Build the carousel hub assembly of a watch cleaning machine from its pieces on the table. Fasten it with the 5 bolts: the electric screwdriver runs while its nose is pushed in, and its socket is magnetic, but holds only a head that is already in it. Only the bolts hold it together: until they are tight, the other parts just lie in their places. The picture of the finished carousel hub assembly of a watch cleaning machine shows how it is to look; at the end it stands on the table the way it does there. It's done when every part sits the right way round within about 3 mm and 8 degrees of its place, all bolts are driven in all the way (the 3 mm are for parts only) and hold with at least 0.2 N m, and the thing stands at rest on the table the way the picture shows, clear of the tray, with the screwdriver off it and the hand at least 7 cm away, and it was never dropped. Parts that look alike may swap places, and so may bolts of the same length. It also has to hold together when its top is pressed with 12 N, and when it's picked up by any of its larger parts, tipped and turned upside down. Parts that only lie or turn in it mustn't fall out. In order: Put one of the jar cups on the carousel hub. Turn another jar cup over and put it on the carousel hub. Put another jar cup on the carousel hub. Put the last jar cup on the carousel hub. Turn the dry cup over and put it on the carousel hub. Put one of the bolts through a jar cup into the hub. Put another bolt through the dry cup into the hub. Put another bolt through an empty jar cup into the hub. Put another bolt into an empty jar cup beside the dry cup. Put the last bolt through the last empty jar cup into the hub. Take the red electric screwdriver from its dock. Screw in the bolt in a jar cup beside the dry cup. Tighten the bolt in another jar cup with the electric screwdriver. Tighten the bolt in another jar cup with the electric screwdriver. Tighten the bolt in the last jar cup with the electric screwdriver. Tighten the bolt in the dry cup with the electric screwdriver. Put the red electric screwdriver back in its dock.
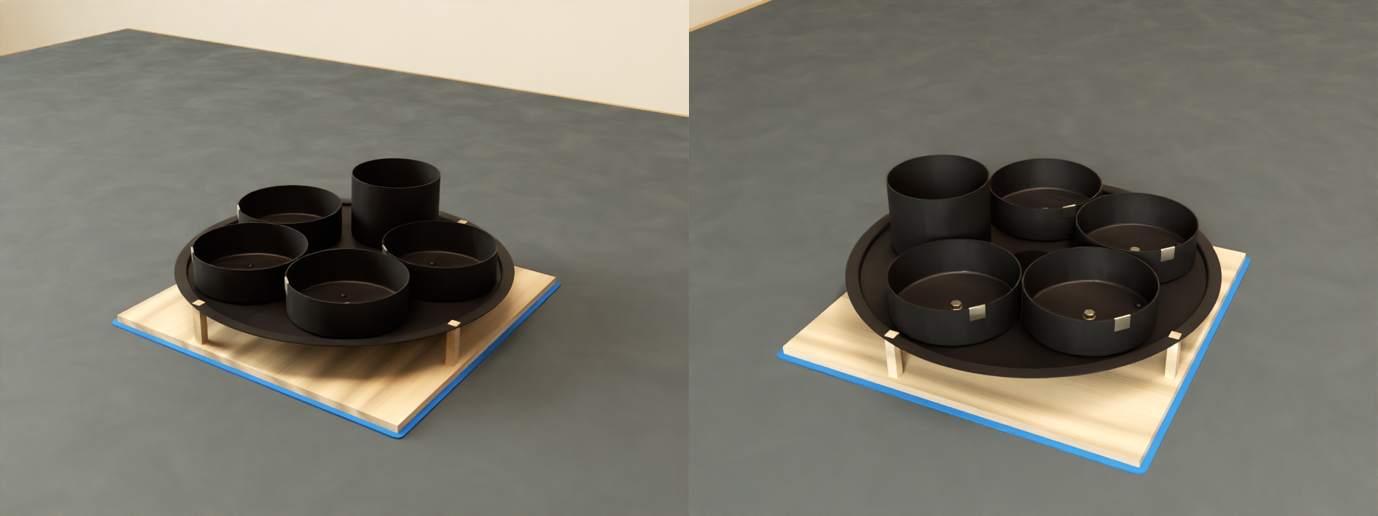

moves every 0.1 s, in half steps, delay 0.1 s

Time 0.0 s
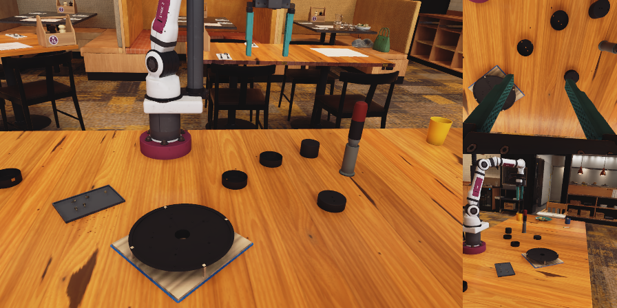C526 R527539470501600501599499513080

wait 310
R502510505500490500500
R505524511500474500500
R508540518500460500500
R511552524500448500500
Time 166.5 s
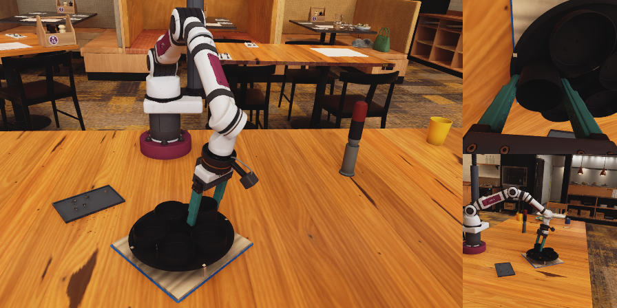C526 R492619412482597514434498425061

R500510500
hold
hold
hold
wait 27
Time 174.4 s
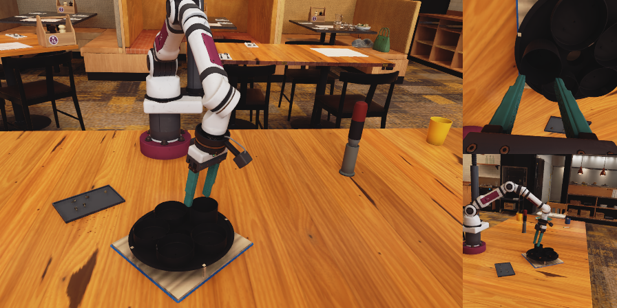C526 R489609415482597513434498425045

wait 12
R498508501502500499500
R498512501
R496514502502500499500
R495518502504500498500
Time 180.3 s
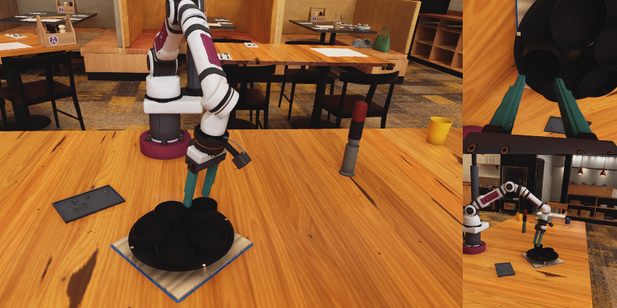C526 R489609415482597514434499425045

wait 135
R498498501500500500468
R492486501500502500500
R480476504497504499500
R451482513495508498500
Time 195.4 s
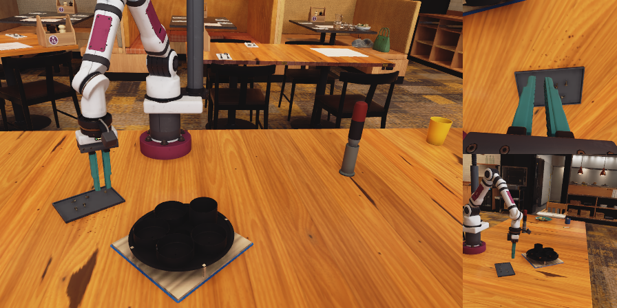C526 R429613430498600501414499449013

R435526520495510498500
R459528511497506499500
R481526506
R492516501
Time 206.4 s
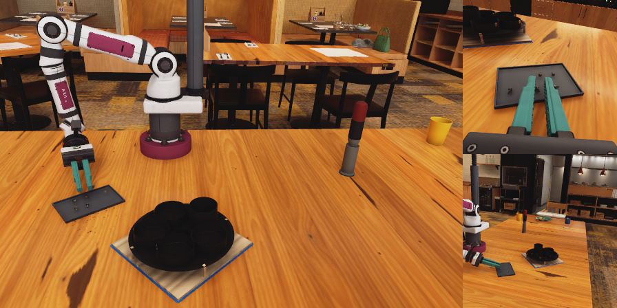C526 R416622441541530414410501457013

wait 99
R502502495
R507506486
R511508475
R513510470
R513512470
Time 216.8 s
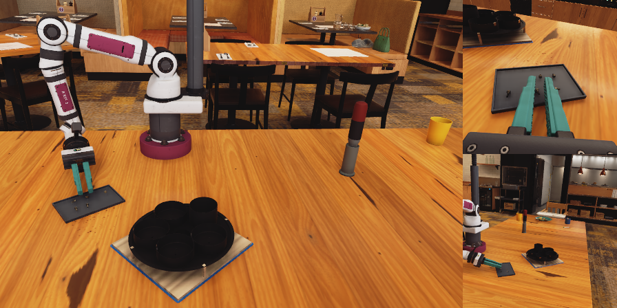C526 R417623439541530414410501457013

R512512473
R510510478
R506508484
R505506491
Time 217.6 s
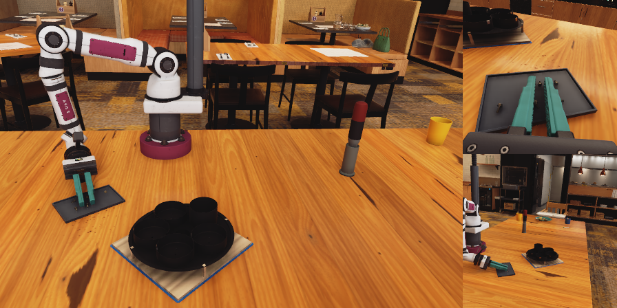C526 R420626432541530414410500457013

hold
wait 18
R502504499503500501487
hold
hold
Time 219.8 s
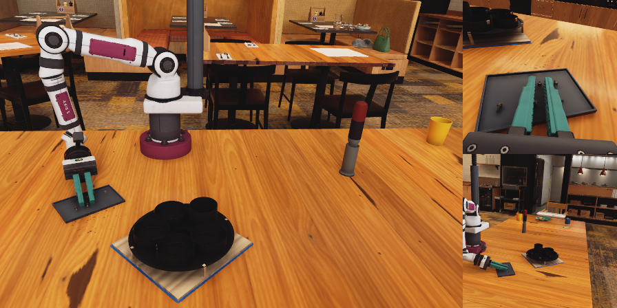C526 R420626432541530414410500457013

hold
hold
hold
hold
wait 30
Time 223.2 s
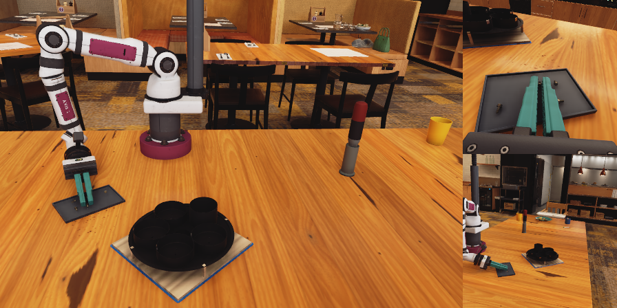C526 R420626431541530414410500457006

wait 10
R501502502
R501488502501498502500
R503472501500498504500
R505468496497494517500
R508476492493488529500
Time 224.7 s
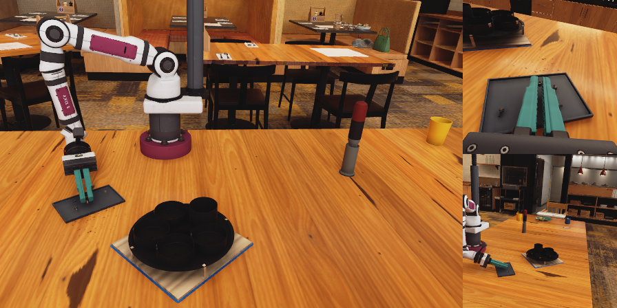C526 R420622432541531414410497456006

R514484487489482544500
R521488482487478556500
R525490478487476560500
R527490477488472562500
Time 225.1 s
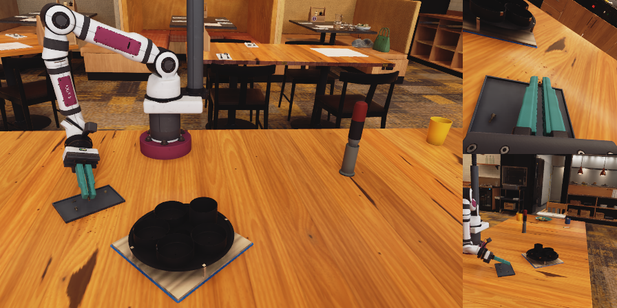C526 R424619428540539417424464446006

R527490477488470562500
R527490477490468561500
R526490480489466559500
R526488480489464559500
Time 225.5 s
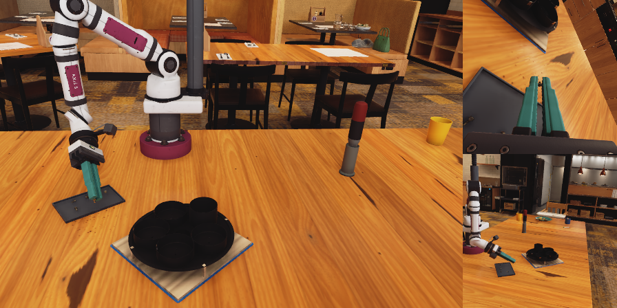C526 R430617424538551423462432437006

R526490480490462557500
R526492480490462557500
R525490478489460555500
R524490476491458554500
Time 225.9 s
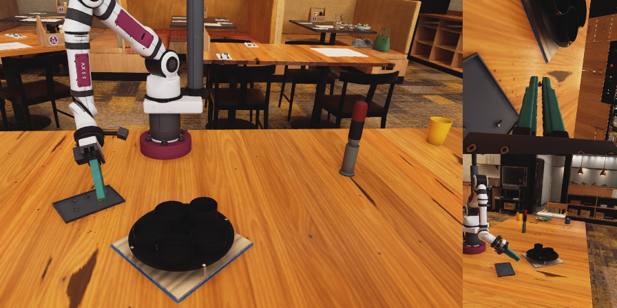C526 R435615420536561429512421439006

R523490477493456553500
R525490478493454553500
R528490479492454552500
R528492479493452549500
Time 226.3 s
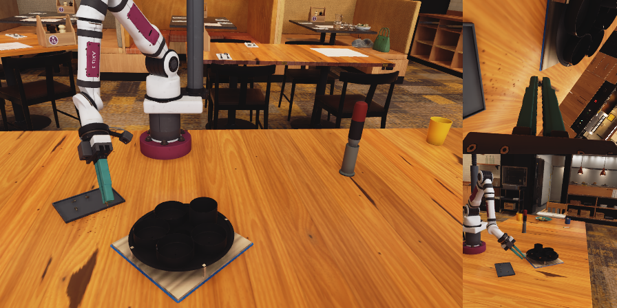C526 R440613415532570437560433456006

R528492479495450548500
R527492477494448546500
R525494478495448544500
R526494480497446543500
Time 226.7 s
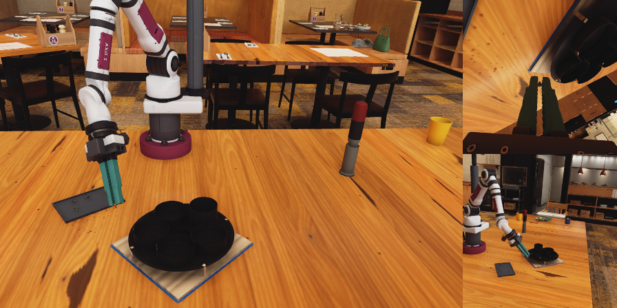C526 R446611410529578445590459488006

R528492479497446543500
R528492479496444541500
R525494478497444538500
R525496478498444536500
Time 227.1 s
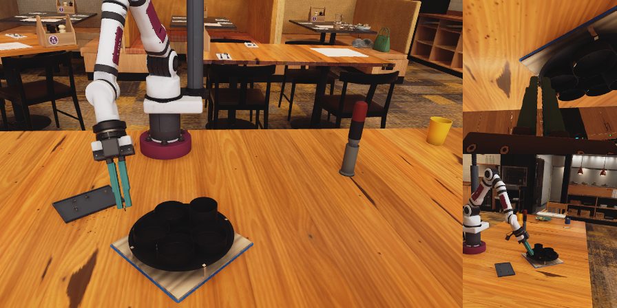C526 R452610405524585454595488528006

R525498478500444535500
R527498477499444533500
R527496477500440530500
R525496478500438530500
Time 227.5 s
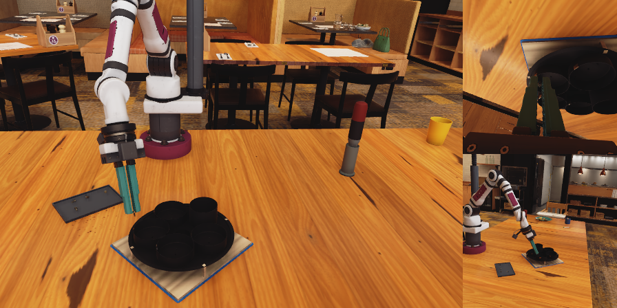C526 R458609400519590462576511564006

R523498479502438530500
R525500478502436530500
R527500477503434527500
R527500477504434524500
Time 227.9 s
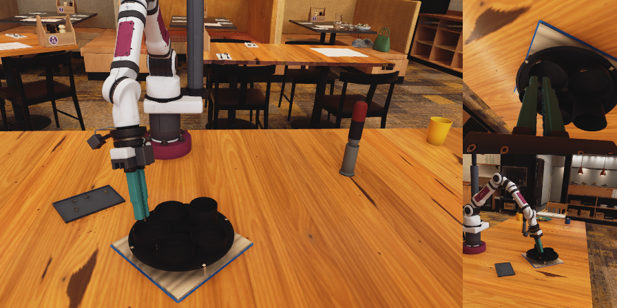C526 R464609395515595472534522591006

R527498477505436522500
R528498479505434522500
R528498479506434519500
R528500479507434516500
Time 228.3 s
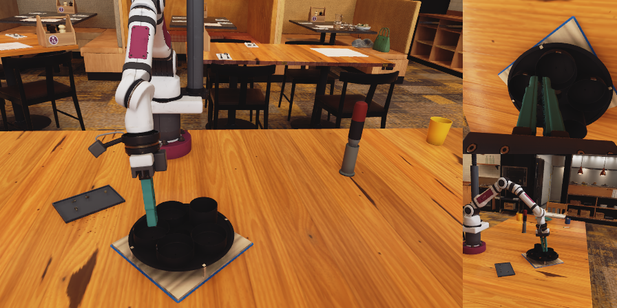C526 R470608391509598482483519597006

R526500480508432514500
R523500479510432513500
R525498478511434510500
R525500478510436509500
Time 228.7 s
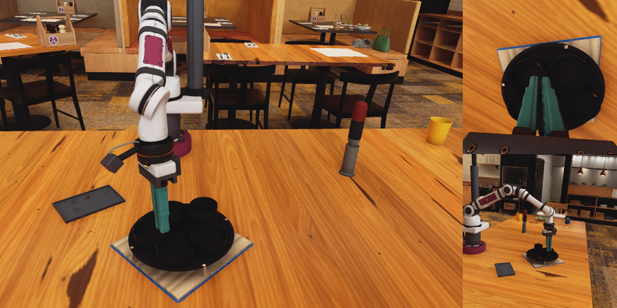C526 R475608386504600494437508577006

R523504483509444505500
R519510487506454504500
R509520491503470503500
R505530496503486501500
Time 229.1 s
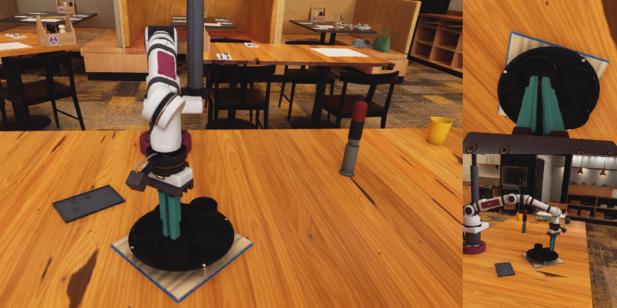C526 R480609383501600501412500548006

R504522498
R502510499
hold
hold
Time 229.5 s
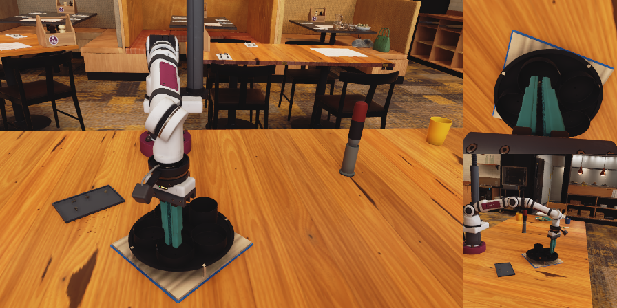C526 R480613383500600502411500545006

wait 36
R500506500499500498500
R502512499498500496500
R501518497496500495500
R499522498
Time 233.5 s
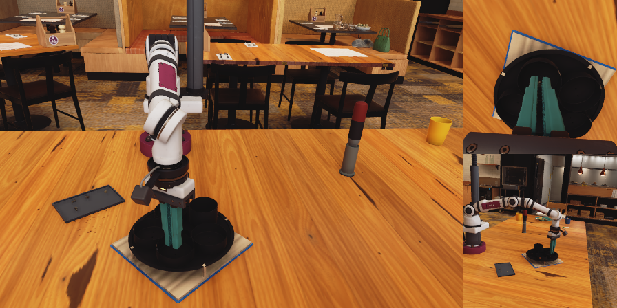C526 R480614383502600501411501545006

R498520501
R500516500499498498500
R500512500
R498508501500500500500
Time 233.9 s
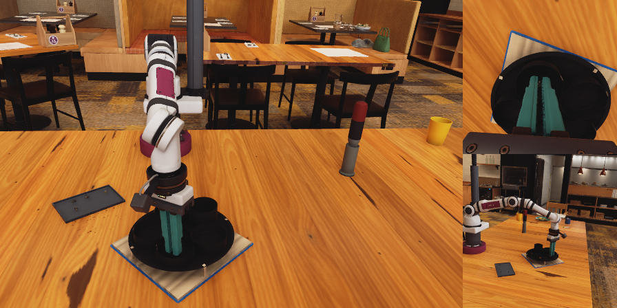C526 R480619383504600500411503545006

R498504501
R500504500
R502504499
R500504500
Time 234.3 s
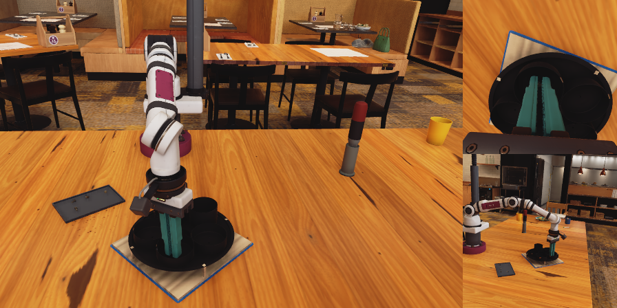C526 R480620383504600500411503545006

R500504500
hold
hold
R499504498
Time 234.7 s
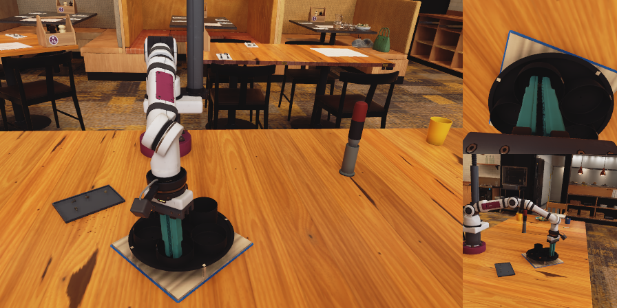C526 R480620383504600500411503545006

hold
hold
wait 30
R500504500498508501500
R498502501498522501500
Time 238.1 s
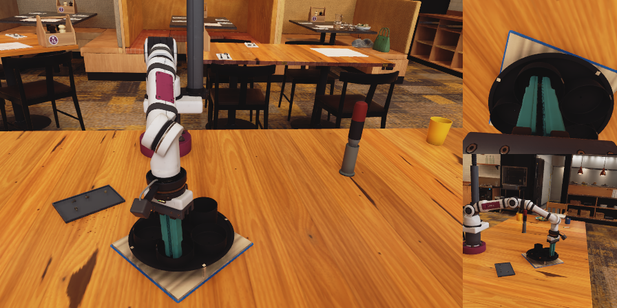C526 R480620383504600500411503546006

R498502501500540500500
R498502501500556500500
R498504501500572500500
R499504503500584500500
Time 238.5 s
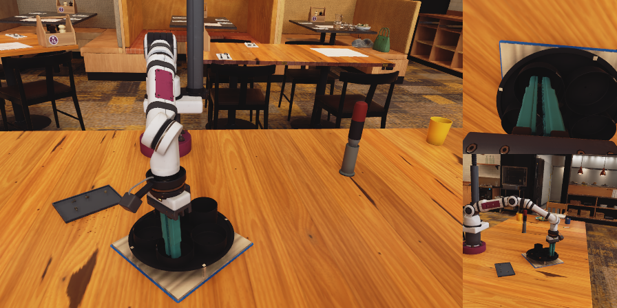C526 R480620383504600498431504572006

R499504503499596503500
R500502504499604503500
R500502504500606500500
R502502504500604500500
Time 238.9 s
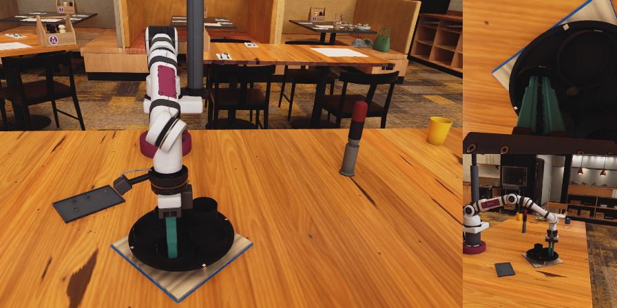C526 R480620384501600496495504600006

R502502504500602500500
R503502503500598500500
R503502503500596500500
R503504503500598500500
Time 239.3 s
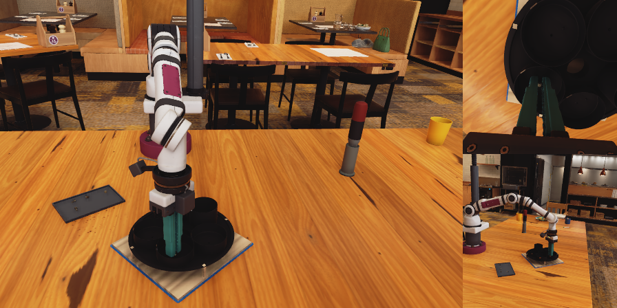C526 R480620385498600497563504577006

R505504502499600498500
R505502502500604500500
R504504500500606500500
R504504500500606500500
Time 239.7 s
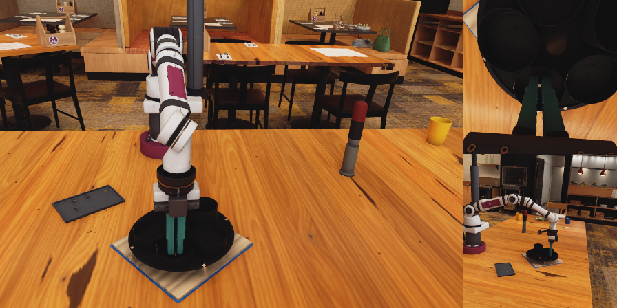C526 R481620385496600499599504514006

R506504499500602500500
R505504498500598500500
R505504498499596498500
R503504497497594499500
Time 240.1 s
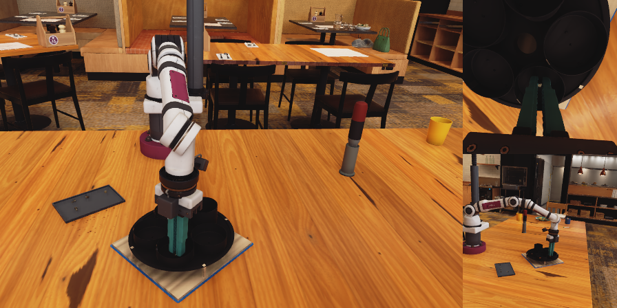C526 R482620385496600502582504443006

R503504497498592501500
R502504495500594500500
R502504495500600500500
R502504495498604501500
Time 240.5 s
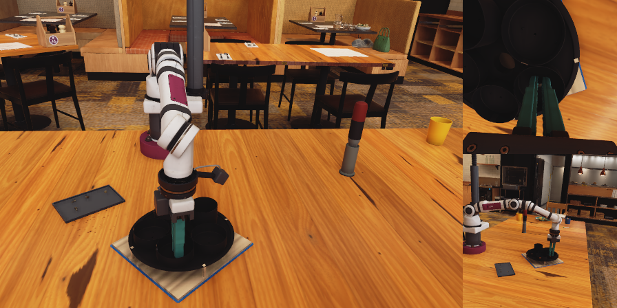C526 R482620384499600504526504404006

R499504494498604501500
R498504495500600500500
R498504496500598500500
R498504496498596501500
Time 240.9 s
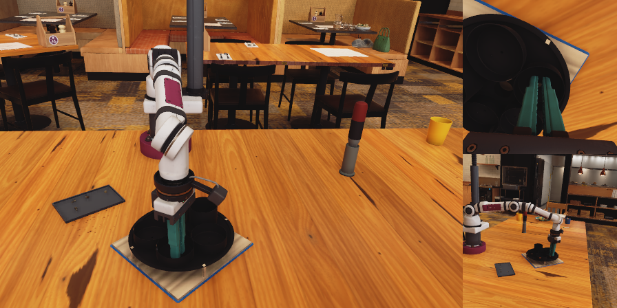C526 R482620383501600504453504412006

R497504497498596501500
R497504497499594503500
R497504497501586502500
R497504499500574500500
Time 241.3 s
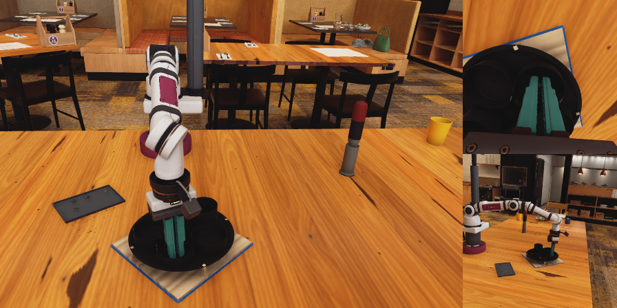C526 R482620383503600502407504462006

R497504499498560501500
R497504499499546503500
R497504499501528502500
R500504500500512500500
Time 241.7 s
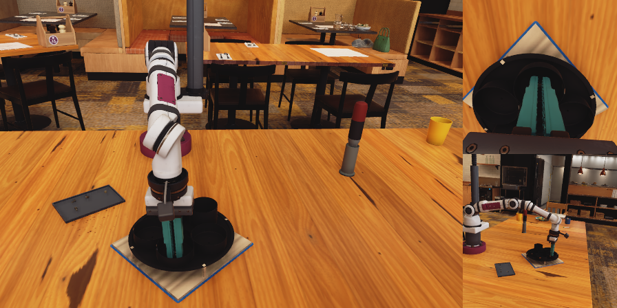C526 R481620383504600501400504502006

hold
hold
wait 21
R500504500500500500515
R500504500500500500507
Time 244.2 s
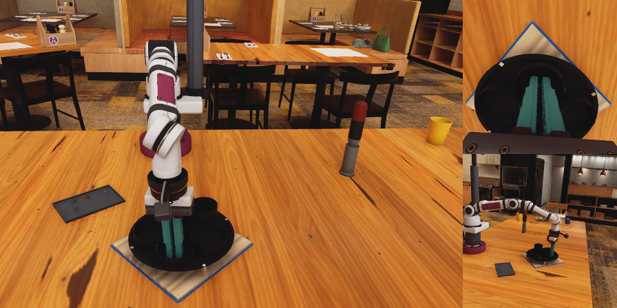C526 R481620383504600501400504505006

hold
R499502498500498500500
hold
R500500500
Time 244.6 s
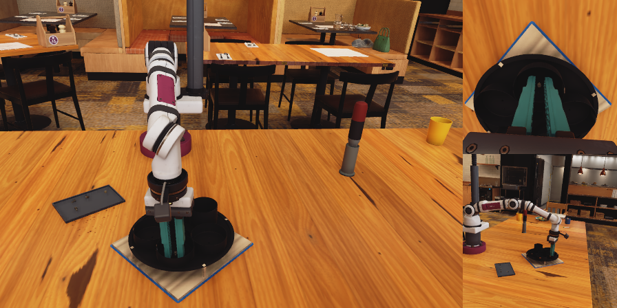C526 R481621383504600501400504505013

hold
hold
hold
R500496500
R500492500
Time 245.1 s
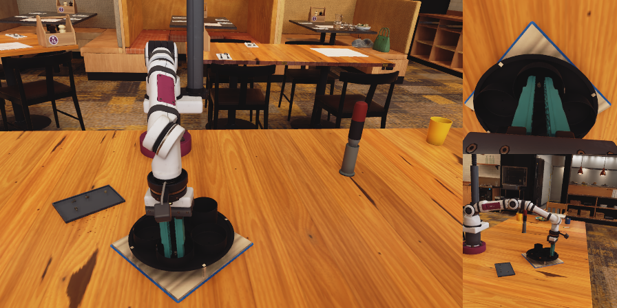C526 R481621383504600501400504505013

R499490498
R499490498
R500492500
R500494500
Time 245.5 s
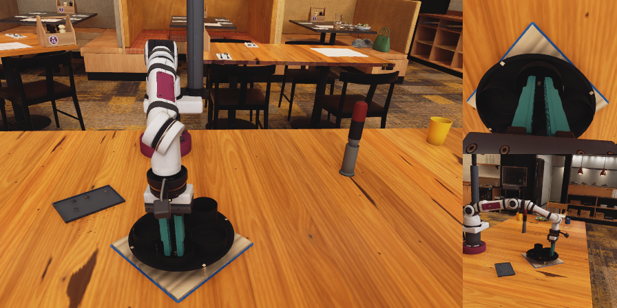C526 R481619383504600501400504505013

hold
hold
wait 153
R500496500
R501478502
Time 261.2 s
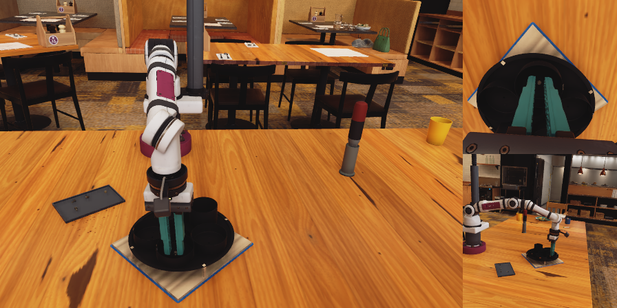C526 R481618383504600501400504505013

R497464503497498499500
R486464513491496495500
R472474521485492491500
R457484532479490487500
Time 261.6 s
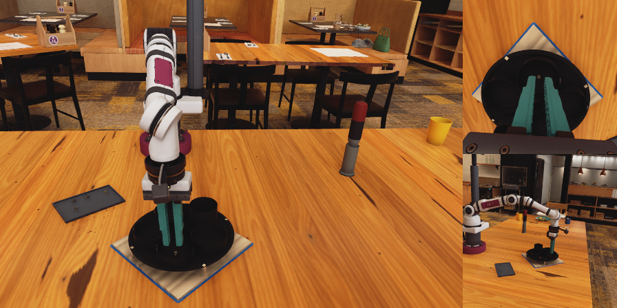C526 R480613384505600498400505503013

R448492541475488487500
R439494549470486487500
R436494552470486487500
R440496546474488490500
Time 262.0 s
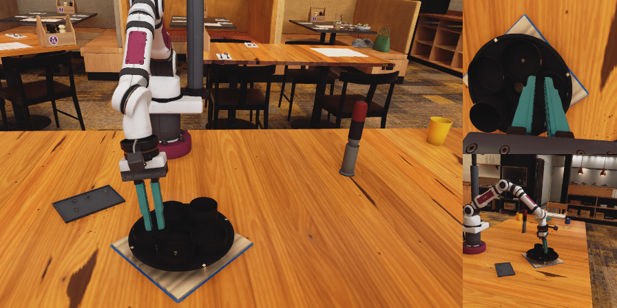C526 R469610391516597479401515493013

R449498538477490493500
R459498531482490495500
R464498527485492496500
R467500523485494496500
